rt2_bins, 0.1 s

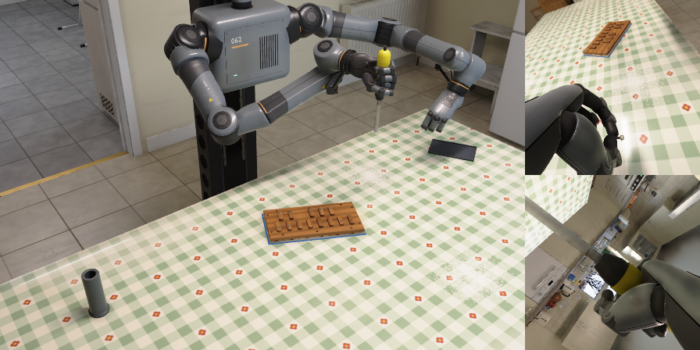R 635 89 384, 93 -36 -2, 36 93 -1, 0, tips 38 58 105, 24 37 70, 6 36 70, -12 33 63. L 512 406 121, -31 2 -95, -40 90 15, 0, tips 18 -40 107, 24 -52 109, 6 -44 68, -13 -41 61. Base. Camera 1553 -823 950, -72 42 -55, 52 86 -2

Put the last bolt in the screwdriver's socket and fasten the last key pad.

0 128 128 128 128 128 128 255 128 128 128 128 128 128 128 128 128 128 128 128 131 117 128 128 146 144 254 128 128 128 128 128 128 128 128 128 128 128 128 128 128 128
